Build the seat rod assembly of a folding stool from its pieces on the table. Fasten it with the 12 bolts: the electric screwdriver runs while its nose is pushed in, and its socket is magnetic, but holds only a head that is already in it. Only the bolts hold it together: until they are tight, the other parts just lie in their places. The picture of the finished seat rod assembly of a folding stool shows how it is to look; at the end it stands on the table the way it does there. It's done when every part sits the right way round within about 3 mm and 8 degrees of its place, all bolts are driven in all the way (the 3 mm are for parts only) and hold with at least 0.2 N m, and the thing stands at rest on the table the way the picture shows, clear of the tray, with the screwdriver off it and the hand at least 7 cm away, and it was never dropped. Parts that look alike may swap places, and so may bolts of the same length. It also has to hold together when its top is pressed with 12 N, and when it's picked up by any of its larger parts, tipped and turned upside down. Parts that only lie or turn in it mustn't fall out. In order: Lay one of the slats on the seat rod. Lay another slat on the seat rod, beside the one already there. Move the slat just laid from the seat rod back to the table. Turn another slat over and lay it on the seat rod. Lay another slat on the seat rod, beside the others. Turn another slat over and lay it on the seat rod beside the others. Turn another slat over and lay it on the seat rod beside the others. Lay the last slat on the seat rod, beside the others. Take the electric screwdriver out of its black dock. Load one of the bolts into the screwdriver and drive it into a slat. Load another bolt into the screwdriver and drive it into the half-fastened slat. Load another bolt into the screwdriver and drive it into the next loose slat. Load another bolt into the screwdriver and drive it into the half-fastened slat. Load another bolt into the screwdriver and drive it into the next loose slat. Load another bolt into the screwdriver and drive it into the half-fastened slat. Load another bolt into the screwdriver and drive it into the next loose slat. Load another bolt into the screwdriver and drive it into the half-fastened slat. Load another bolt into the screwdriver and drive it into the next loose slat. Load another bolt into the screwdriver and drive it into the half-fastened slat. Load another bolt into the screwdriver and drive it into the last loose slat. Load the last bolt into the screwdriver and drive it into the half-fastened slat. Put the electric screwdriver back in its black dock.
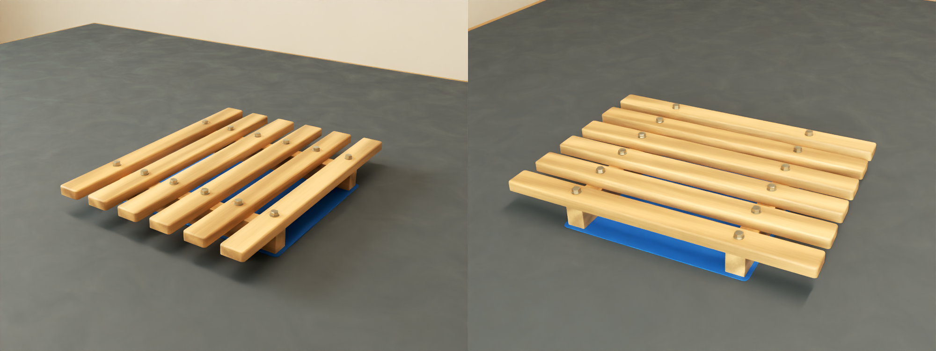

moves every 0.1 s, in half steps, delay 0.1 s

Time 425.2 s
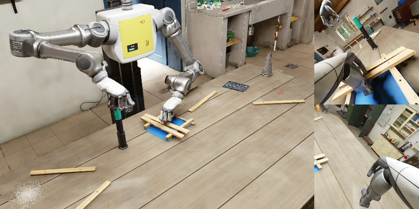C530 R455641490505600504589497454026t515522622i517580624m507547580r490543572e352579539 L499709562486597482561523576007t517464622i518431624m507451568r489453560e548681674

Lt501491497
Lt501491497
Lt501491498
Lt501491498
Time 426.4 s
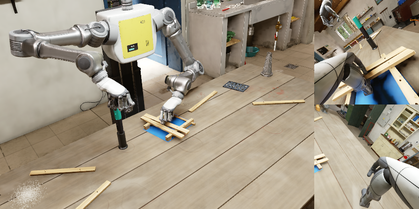C530 R455641490505600504589497454026t515522622i517580624m507547580r490543572e352579539 L499709562486597482561523576007t517464622i518431624m507451568r489453560e548681674

Lt501491497
Lt501491497
Lt501491498
Lt501491498
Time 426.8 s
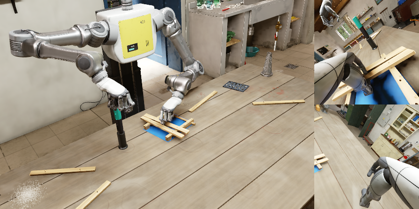C530 R455641490505600504589497454026t515522622i517580624m507547580r490543572e352579539 L499709562486597482561523576007t517464622i518431624m507451568r489453560e548681674

Lt501491498
Lt501491497
Lt501491497
Lt501491497
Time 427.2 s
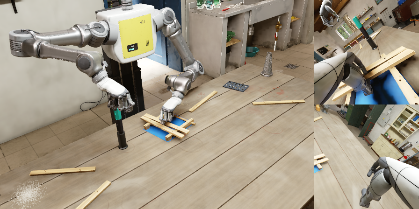C530 R455641490505600504589497454026t515522622i517580624m507547580r490543572e352579539 L499709562486597482561523576007t517464622i518431624m507451568r489453560e548681674

Lt501491498
Lt501491498
Lt501491498
Lt501491497
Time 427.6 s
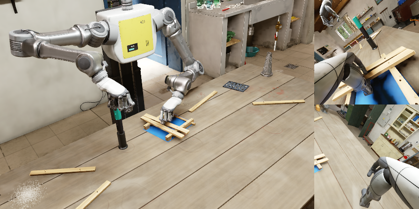C530 R455641490505600504589497454026t515522622i517580624m507547580r490543572e352579539 L499709562486597482561523576007t517464622i518431624m507451568r489453560e548681674

Lt501491497
Lt501491497
Lt501491498
Lt501491498
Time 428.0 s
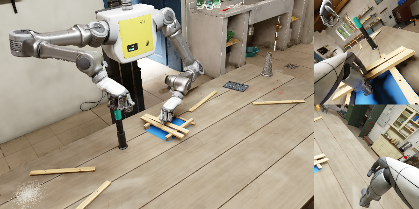C530 R455641490505600504589497454026t515522622i517580624m507547580r490543572e352579539 L499709562486597482561523576007t517464622i518431624m507451568r489453560e548681674

Lt501491498i502513494
Lt501491497
Lt501491497
Lt501491497
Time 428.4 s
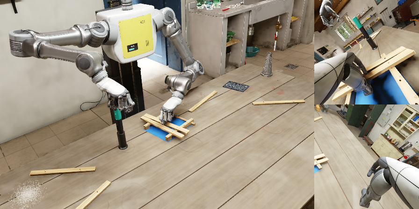C530 R455641490505600504589497454026t515522622i517580624m507547580r490543572e352579539 L499709562486597482561523576007t517464622i518431624m507451568r489453560e548681674

Lt501491498i502512495
Lt501491498
Lt501491498
Lt501491497i502513494
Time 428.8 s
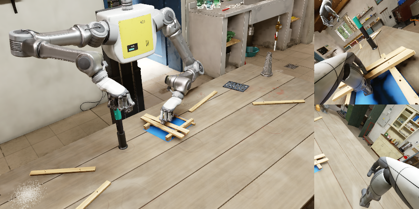C530 R455641490505600504589497454026t515522622i517580624m507547580r490543572e352579539 L499709562486597482561523576007t517464622i518431624m507451568r489453560e548681674

Lt501491497
Lt501491497
Lt500491498
Lt500491498
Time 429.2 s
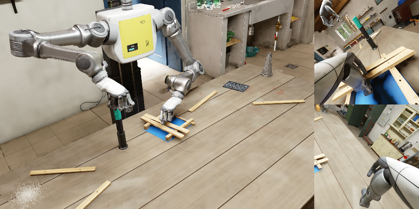C530 R455641490505600504589497454026t515522622i517580624m507547580r490543572e352579539 L499709562486597482561523576007t517464622i518431624m507451568r489453560e548681674

Lt500491498
Lt500491497i502512494
Lt500491497
Lt500491497
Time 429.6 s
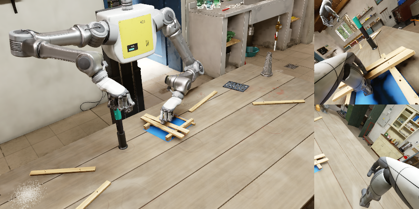C530 R455641490505600504589497454026t515522622i517580624m507547580r490543572e352579539 L499709562486597482561523576007t517464622i518431624m507451568r489453560e548681674

Lt500491498
Lt500491498
Lt500491498
Lt500491497
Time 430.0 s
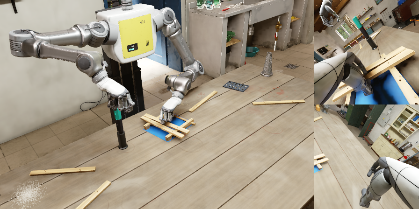C530 R455641490505600504589497454026t515522622i517580624m507547580r490543572e352579539 L499709562486597482561523576007t517465622i518431624m507451568r489453560e548681674

Lt500491497
Lt500491497
Lt500491498
Lt500491498
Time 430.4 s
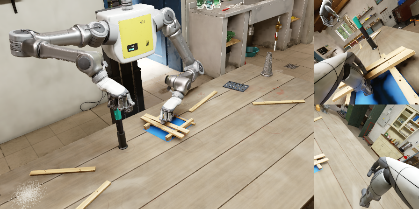C530 R455641490505600504589497454026t515522622i517580624m507547580r490543572e352579539 L499709562486597482561523576007t517465622i518431624m507451568r489453560e548681674

Lt500491498
Lt500491497
Lt500490497
Lt500490497
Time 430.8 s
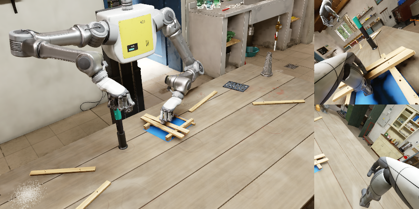C530 R455641490505600504589497454026t515522622i517580624m507547580r490543572e352579539 L499709562486597482561523576007t517465622i518431624m507451568r489453560e548681674

Lt500491497
Lt500491497
Lt500491497
Lt500491498
Lt500491498
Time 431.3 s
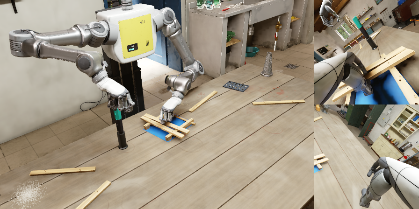C530 R455641490505600504589497454026t515522622i517580624m507547580r490543572e352579539 L499709562486597482561523576007t517465622i518431624m507451568r489453560e548681674

Lt500491498
Lt500491497
Lt500490497
Lt500490497
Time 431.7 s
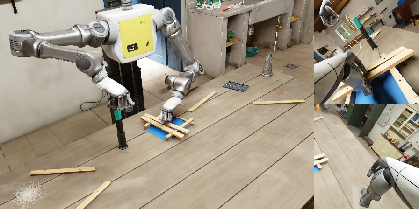C530 R455641490505600504589497454026t515522622i517580624m507547580r490543572e352579539 L499709562486597482561523576007t517465622i518431624m507451568r489453560e548681674

Lt500491497
Lt500491497
Lt500491498
Lt500491498
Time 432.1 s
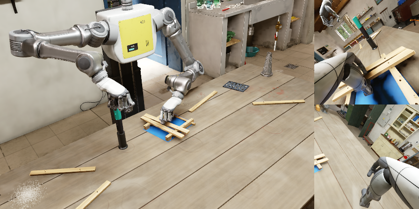C530 R455641490505600504589497454026t515522622i517580624m507547580r490543572e352579539 L499709562486597482561523576007t517465622i518431624m507451568r489453560e548681674

Lt500491498
Lt500490497
Lt500490497
Lt500490497
Lt500491497i502512495
Lt500491497
Lt500491497
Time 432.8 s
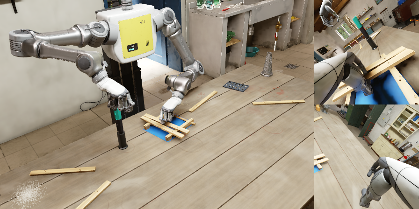C530 R455641490505600504589497454026t515522622i517580624m507547580r490543572e352579539 L499709562486597482561523576007t517465622i518431624m507451568r489453560e548681674

Lt500491497
Lt500491498
Lt500491498
Lt500491498
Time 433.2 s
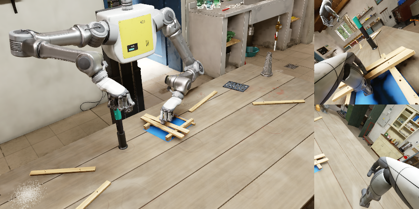C530 R455641490505600504589497454026t515522622i517580624m507547580r490543572e352579539 L499709562486597482561523576007t517464622i518431624m507451568r489453560e548681674

L500496504t500491497
L501492506t500491497
L506490509500502500500t500491497
L512492515500504500500t500491497
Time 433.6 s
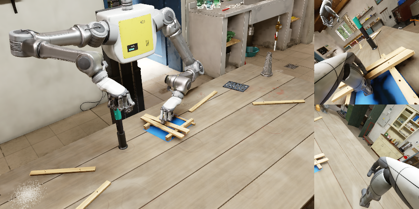C530 R455641490505600504589497454026t515522622i517580624m507547580r490543572e352579539 L499708562486597482561523576007t517465622i518431624m507451568r489453560e548681674

L517496518t500491497
L519498519499504502500t500491497
L519498519t500491498
L517498518500504500500t500491498
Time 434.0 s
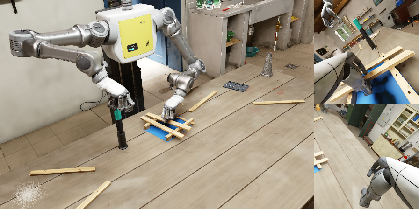C530 R455641490505600504589497454026t515522622i517580624m507547580r490543572e352579539 L502708565485597482563524574007t517464622i518431624m507451568r489453560e552679677

L514500519500504500500t500491498
L517500518500504500500t500491497
L515502514t500491497
L506504509500502500500t500491497
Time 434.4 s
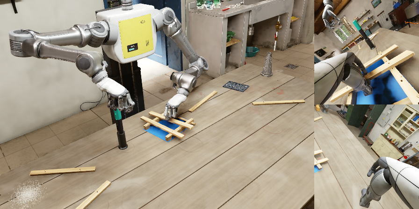C530 R455641490505600504589497454026t515522622i517580624m507547580r490543572e352579539 L506708569485597482565524573007t517464622i518431624m507451568r489453560e556677680

L501506506t500491498
L501502503t500491498
Lt500491498
Lt500491497
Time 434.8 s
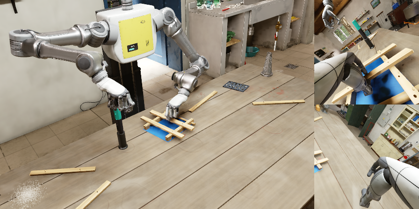C530 R455641490505600504589497454026t515522622i517580624m507547580r490543572e352579539 L507709569485597482565524572007t517464622i518431624m507451568r489453560e557677681

Lt500491497
Lt500491497
Lt500491498
Lt500491498
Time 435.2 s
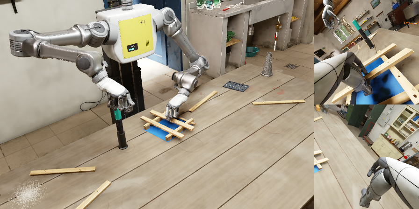C530 R455641490505600504589497454026t515522622i517580624m507547580r490543572e352579539 L507709569485597482565523572007t517464622i518431624m507451568r489453560e557677681

Lt500491498
Lt500493498i502510496
Lt500497499i501504498
Lt500501500i500499500
hold
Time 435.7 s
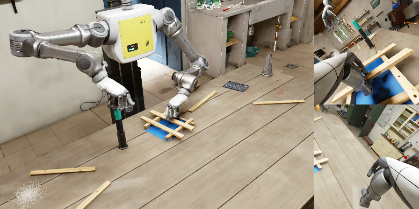C530 R455641490505600504589497454026t515522622i517580624m507547580r490543572e352579539 L507709569485597482565523572007t517464622i518431624m507451568r489453560e557677681

Lt500501500i500499500
Lt500501500i500499500
Lt499503500i499497500
Lt499508500i499493500m500501503r500501503
Lt499509500i499493500m500502507r500502506
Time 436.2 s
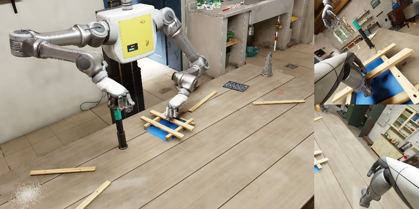C530 R455641490505600504589497454026t515522622i517580624m507547580r490543572e352579539 L507709569485597482565523572012t517468622i518428624m507451568r489453560e557677681

Li500496500m500502508r500503507
Lm500501508r500502507
Lt500501500i500501500m500500505
Lm500499504r500500503
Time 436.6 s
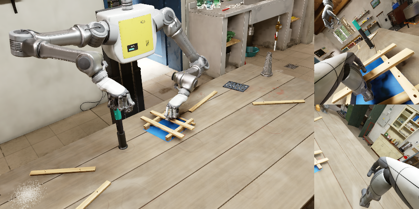C530 R455641490505600504589497454026t515522622i517580624m507547580r490543572e352579539 L507709569485597482565523572021t515475622i517422624m507454577r489457569e557677681

hold
Lr500500501
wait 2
L501496503
hold
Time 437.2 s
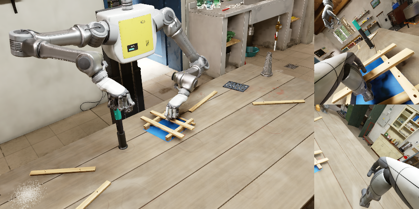C530 R455641490505600504589497454026t515522622i517580624m507547580r490543572e352579539 L507709569485597482565523572021t515475622i517423624m507453580r489457571e557677681

hold
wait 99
L499498502501500498500
L499498502505498496500
L497498501511498490500
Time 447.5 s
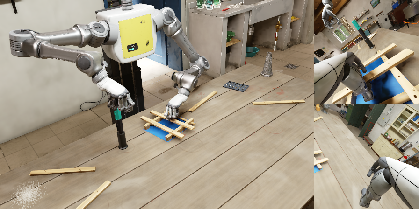C530 R455641490505600504589497454026t515522622i517580624m507547580r490543572e352579539 L507709569485598483565522572021t515475622i517423624m507453580r489457571e557677680

L498498499516496486500
L498498499517496485500
L497500501516496486500
L499502502512498489500
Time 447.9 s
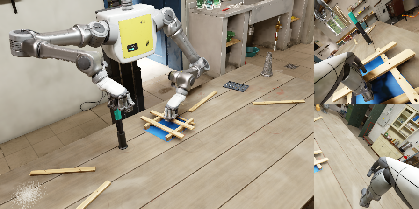C530 R455641490505600504589497454026t515522622i517580624m507547580r490543572e352579539 L507709569495600494565508576021t515475622i517423624m507453580r489457571e556676674

L499504502509498494500
L502502501505500496500
hold
hold
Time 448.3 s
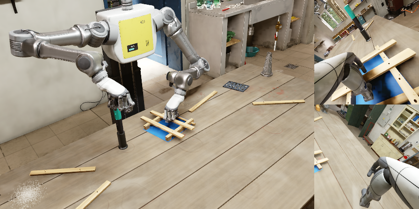C530 R455641490505600504589497454026t515522622i517580624m507547580r490543572e352579539 L507710570500600500564500577021t515475622i517423624m507453580r489457571e556676670

Li500501500
Lt501496500i501504500
Lt501495500i501505500
Lt501495500i501505500
Lt501495500i500505500
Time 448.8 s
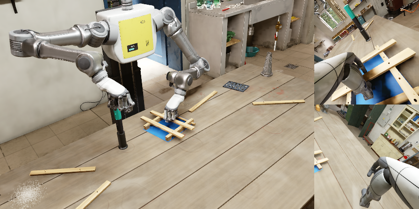C530 R455641490505600504589497454026t515522622i517580624m507547580r490543572e352579539 L507710570500600500564500576015t516472622i518428624m507453580r489457571e556676670

Lt501495500i500505500
Lt501495500i501505500
Lt500497499i501504498
Lt500493498i501508496m500500497r500500498
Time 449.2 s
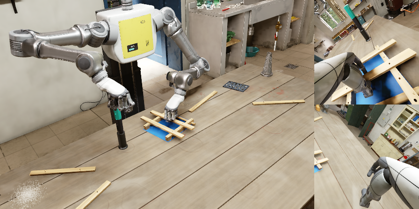C530 R455641490505600504589497454026t515522622i517580624m507547580r490543572e352579539 L507710570500600500564500577011t517468623i518431625m507453580r489457571e556676670

Lt501488495i502513493r500500497
Lt501487496i502513494m500500496r500500497
Lt501486496i502513495m500500497r500500497
Lt501487497m500500497r500500497
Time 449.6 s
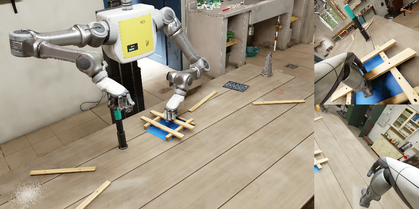C530 R455641490505600504589497454026t515522622i517580624m507547580r490543572e352579539 L507710570500600500564500577009t517468621i518432623m507453577r489456568e556676670

Lt501487496m500500497r500500497
Lt501487496m500500497r500499497
Lt501487496m500500497r500499497
Lt501487496m500500497r500499497
